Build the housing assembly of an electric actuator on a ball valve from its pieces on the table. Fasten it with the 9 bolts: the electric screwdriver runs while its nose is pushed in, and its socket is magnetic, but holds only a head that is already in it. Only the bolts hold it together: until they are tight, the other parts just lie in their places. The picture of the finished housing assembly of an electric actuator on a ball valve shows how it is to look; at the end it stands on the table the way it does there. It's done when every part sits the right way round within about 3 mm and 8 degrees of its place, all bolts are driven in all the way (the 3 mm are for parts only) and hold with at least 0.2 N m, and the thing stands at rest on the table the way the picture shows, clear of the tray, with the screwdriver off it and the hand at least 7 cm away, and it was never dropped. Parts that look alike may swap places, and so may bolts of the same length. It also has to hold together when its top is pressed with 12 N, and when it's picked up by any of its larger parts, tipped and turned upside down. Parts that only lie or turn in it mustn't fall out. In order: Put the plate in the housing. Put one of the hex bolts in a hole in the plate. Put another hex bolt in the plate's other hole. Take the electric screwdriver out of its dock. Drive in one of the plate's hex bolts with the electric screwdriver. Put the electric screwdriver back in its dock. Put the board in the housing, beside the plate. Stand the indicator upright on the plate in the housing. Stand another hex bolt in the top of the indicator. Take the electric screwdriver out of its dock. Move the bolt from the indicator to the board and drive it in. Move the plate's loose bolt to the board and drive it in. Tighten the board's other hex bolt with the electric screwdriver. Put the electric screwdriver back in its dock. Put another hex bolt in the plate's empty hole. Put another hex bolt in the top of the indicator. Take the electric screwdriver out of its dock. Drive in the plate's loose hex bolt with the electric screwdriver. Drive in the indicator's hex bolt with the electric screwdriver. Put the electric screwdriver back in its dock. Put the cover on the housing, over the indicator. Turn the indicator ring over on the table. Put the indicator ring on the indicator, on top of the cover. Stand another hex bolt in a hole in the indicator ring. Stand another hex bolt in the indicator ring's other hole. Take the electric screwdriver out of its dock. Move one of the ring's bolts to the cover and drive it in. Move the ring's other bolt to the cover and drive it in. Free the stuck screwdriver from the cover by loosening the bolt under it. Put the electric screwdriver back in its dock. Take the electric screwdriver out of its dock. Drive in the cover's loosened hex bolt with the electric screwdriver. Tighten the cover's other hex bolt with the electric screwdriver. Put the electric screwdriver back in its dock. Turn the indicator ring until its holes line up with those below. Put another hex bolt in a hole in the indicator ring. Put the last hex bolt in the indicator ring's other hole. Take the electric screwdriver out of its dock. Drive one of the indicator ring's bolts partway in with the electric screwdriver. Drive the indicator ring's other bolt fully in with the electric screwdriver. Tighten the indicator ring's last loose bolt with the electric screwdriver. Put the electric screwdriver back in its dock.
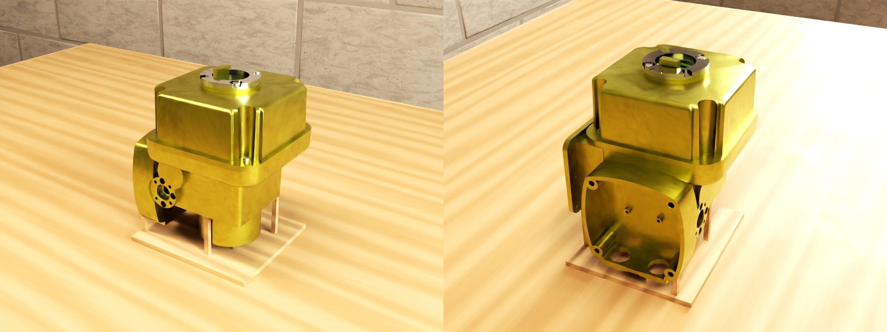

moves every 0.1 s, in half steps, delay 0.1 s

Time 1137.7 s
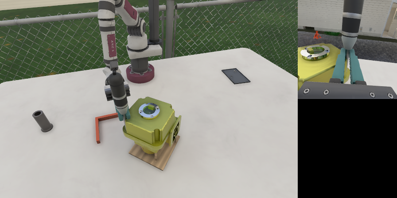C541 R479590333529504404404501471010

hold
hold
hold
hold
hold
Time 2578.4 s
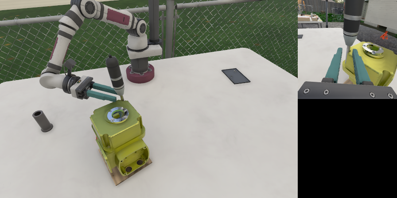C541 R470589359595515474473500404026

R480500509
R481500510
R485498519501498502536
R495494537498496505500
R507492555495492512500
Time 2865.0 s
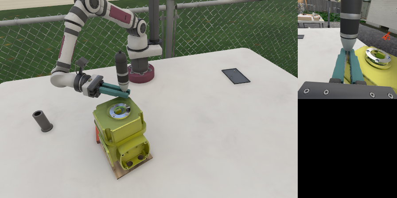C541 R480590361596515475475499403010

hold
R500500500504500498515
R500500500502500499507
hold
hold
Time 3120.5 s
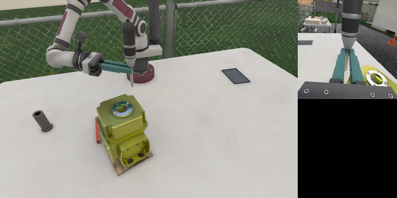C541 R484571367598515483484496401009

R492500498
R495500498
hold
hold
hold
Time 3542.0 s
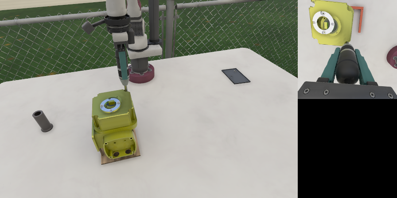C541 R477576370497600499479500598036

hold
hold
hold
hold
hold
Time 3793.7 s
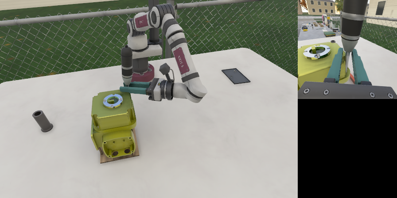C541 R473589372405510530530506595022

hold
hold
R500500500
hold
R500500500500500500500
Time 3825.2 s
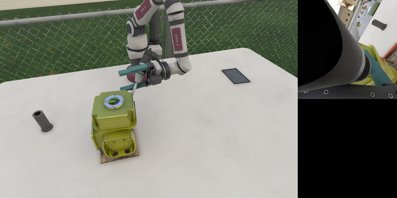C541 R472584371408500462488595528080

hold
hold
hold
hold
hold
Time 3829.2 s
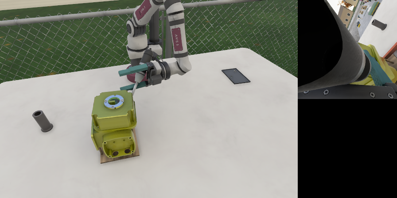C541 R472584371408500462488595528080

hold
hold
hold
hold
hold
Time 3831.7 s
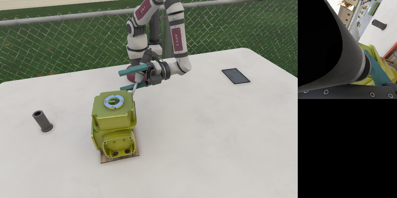C541 R472584371408500462488595528080

hold
hold
hold
hold
hold
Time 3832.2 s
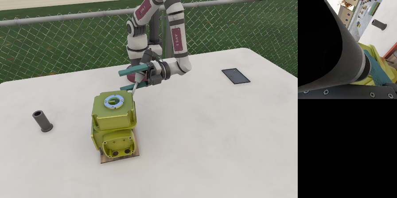C541 R472584371408500462488595528080

hold
hold
hold
hold
hold
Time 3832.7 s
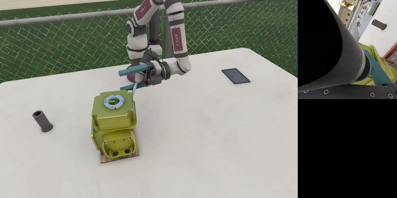C541 R472584371408500462488595528080

hold
hold
hold
hold
hold
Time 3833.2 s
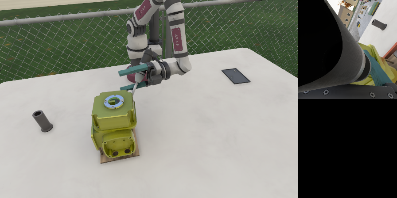C541 R472584371408500462488595528080

hold
hold
hold
hold
hold
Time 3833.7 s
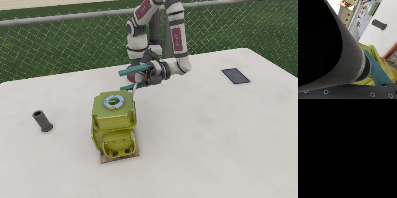C541 R472584371408500462488595528080

hold
hold
hold
hold
hold
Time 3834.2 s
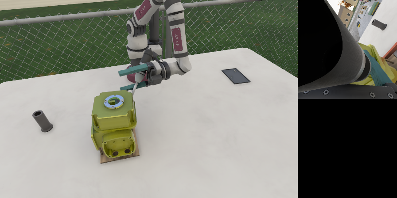C541 R472584371408500462488595528080

hold
hold
hold
hold
hold
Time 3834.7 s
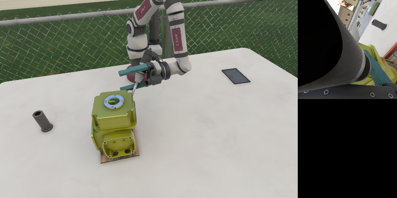C541 R472584371408500462488595528080

hold
hold
hold
hold
hold
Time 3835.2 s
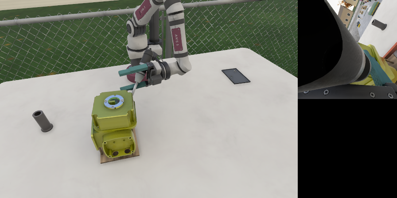C541 R472584371408500462488595528080

hold
hold
hold
hold
hold
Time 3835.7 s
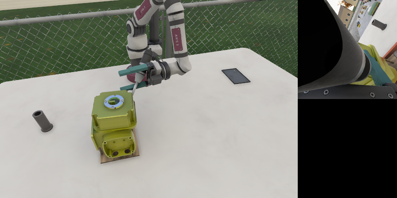C541 R472584371408500462488595528080

hold
hold
hold
hold
hold
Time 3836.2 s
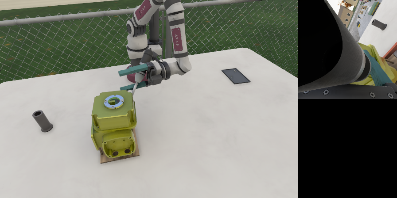C541 R472584371408500462488595528080

hold
hold
hold
hold
hold
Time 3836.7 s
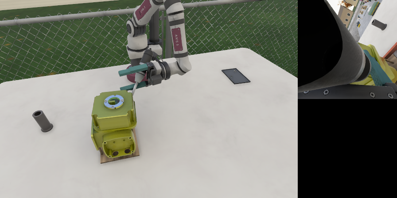C541 R472584371408500462488595528080

hold
hold
hold
hold
hold
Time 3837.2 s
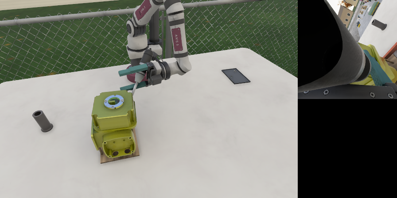C541 R472584371408500462488595528080

hold
hold
hold
hold
hold
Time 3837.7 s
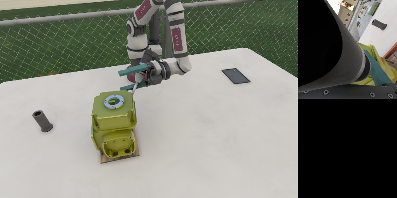C541 R472584371408500462488595528080

hold
hold
hold
hold
hold
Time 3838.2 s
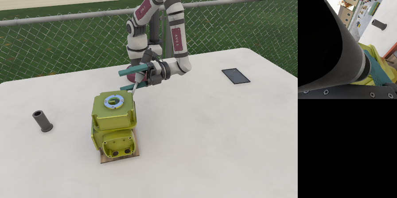C541 R472584371408500462488595528080

hold
hold
hold
hold
hold
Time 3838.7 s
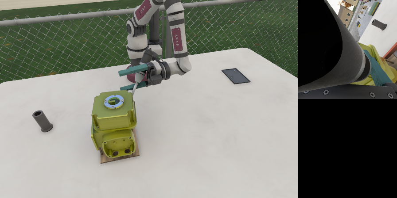C541 R472584371408500462488595528080

hold
hold
hold
hold
hold
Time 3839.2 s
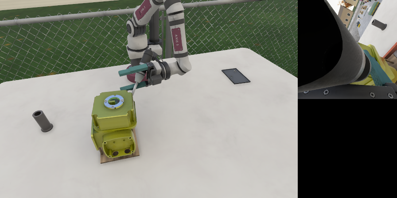C541 R472584371408500462488595528080

hold
hold
hold
hold
hold
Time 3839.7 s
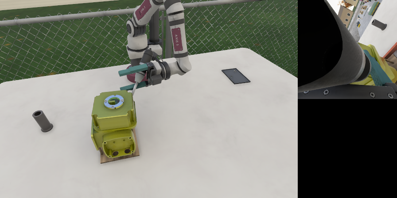C541 R472584371408500462488595528080

hold
hold
R497500499
R498502501499502498500
R497502499499504498500
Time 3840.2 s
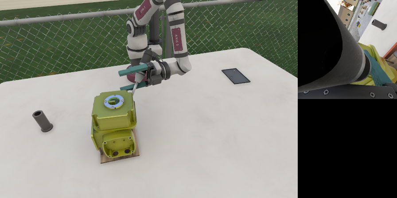C541 R472584371408500462488595528080

R497502499501504502500
R496500497502504504500
R494498497503504505496
R493500495507506508500
R493502495510506510492
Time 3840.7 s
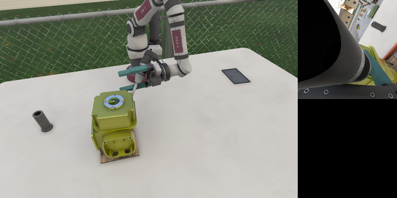C541 R471584371406498465487594530077

R493502495511504512500
R493502495511504512496
R493502495511506512500
R493500495512506514496
R491500496512506514500
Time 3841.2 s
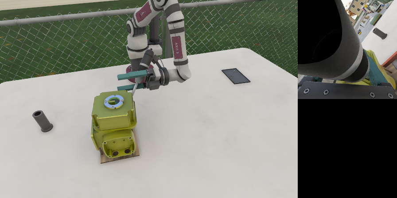C541 R470585369405491470478589541065

R491500496511506512495
R492502498511506512500
R495500498509506513496
R495500498508506511500
R494500497507506510495
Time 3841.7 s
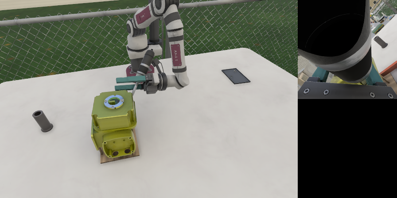C541 R468585369405482473471581550056

R492502498508506507500
R493502499507506505496
R493502499508506502500
R496504500507506501495
R496504500506506499500
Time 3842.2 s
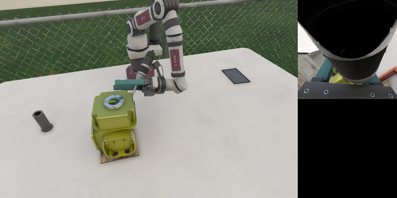C541 R467586369405479477469575558045

R496504502505506497496
R496504502507506496500
R497504504507506496495
R497504504507506496500
R497504504507506496496
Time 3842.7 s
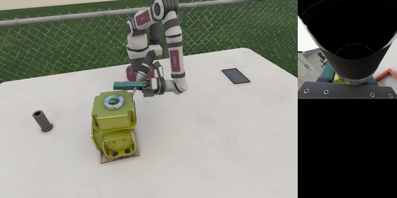C541 R466587370404481480473572564036

R496504502509506495500
R496504502509506495495
R497506504509506495500
R497506504507506496496
R499504503507506496500
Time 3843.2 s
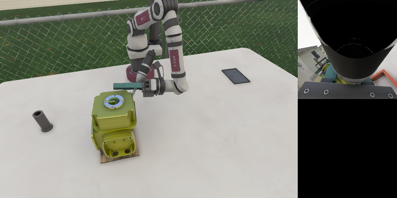C541 R465589371403485483478567570025

R497504504507506496495
R498504505507506496500
R498504505507506496495
R498504505
R497504504503502496485
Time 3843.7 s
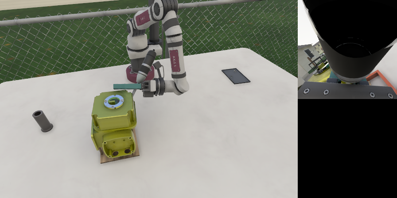C541 R465590373402487487482563575015

R499504503
R499502503
hold
hold
hold
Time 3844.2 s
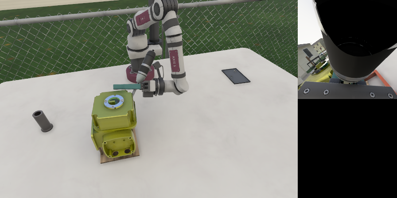C541 R465591374402488487483563576009

hold
hold
hold
hold
hold
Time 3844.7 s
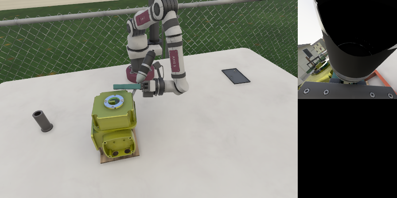C541 R465591374402488488483563576009

hold
hold
hold
hold
hold
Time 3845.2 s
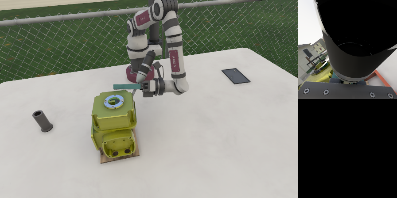C541 R465591374402488488483563576009

hold
hold
hold
hold
hold
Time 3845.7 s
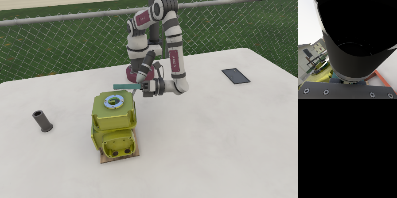C541 R465591374402488488483563576009

hold
hold
hold
hold
hold
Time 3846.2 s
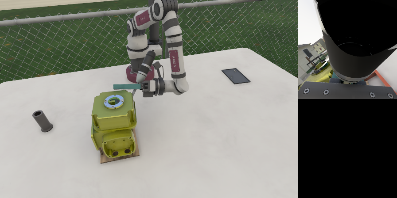C541 R465591374402488488483563576009

hold
hold
hold
hold
hold
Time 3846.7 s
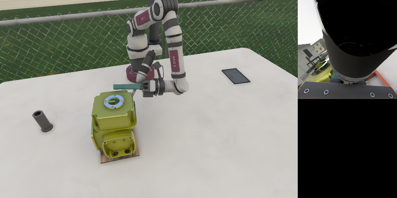C541 R465591374402488488483563576009

hold
hold
hold
hold
hold
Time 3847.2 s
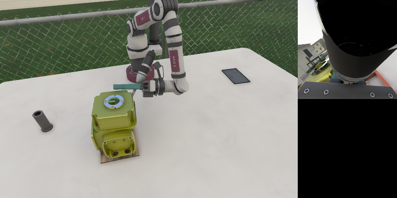C541 R465591374402488488483563576009

hold
hold
hold
hold
hold
